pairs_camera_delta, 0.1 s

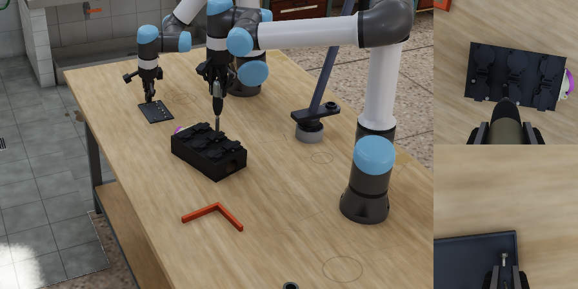R -265 -186 2336, -6 75 65, -34 -63 70, 10. L 3 -175 1921, -2 84 54, -78 -35 52, 34. Camera 1946, 2 -83 -55

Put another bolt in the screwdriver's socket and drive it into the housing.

R: position x=+0 y=+0 z=+0 | L: position x=-9 y=-35 z=+14 rotation rx=+0.0 ry=-2.0 rz=-1.3 grip=-10
